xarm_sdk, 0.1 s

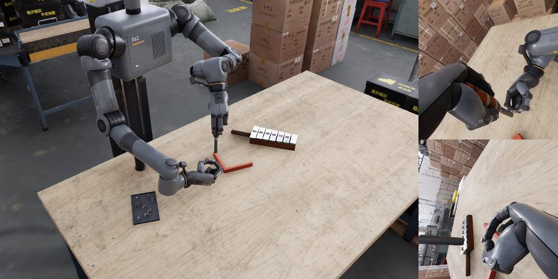R 548 -75 92, -32 94 9, 82 32 -47, 0, tips 18 39 107, 24 53 108, 6 45 63, -14 43 56. L 546 -66 249, -2 2 -100, -76 65 3, 21, tips 17 -29 123, 25 -66 124, 6 -67 124, -14 -43 56. Base. Camera 1245 -891 991, -53 60 -59, 75 66 -1
right.set_servo_cartesian([548.4, -75.3, 91.8, -79.5, -61.4, 9.4])
right.set_gripper_position(0)
right.move_thumb(17.8, 39.0, 106.8)
right.move_index(24.5, 52.7, 108.2)
right.move_middle(5.6, 45.1, 63.4)
right.move_ring(-13.5, 42.7, 56.1)
left.set_servo_cartesian([546.3, -65.8, 249.1, 178.3, 0.3, -130.9])
left.set_gripper_position(187)
left.move_thumb(17.0, -28.5, 123.3)
left.move_index(25.2, -65.6, 123.9)
left.move_middle(5.6, -66.6, 123.6)
left.move_ring(-13.5, -42.7, 56.4)
base.move(0.0, 0.0, 0.0)

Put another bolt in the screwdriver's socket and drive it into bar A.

right.set_servo_cartesian([548.2, -75.3, 92.0, -79.5, -61.4, 9.4])
right.move_thumb(18.3, 41.9, 105.8)
right.move_index(24.5, 48.7, 105.2)
right.move_middle(5.6, 45.1, 63.3)
right.move_ring(-13.4, 42.4, 56.9)
left.set_servo_cartesian([547.1, -70.7, 242.7, 178.3, 0.3, -130.9])
left.set_gripper_position(59)
left.move_thumb(20.6, -58.3, 111.3)
left.move_index(25.2, -52.7, 120.7)
left.move_middle(4.6, -50.6, 116.5)
left.move_ring(-13.3, -42.7, 57.1)
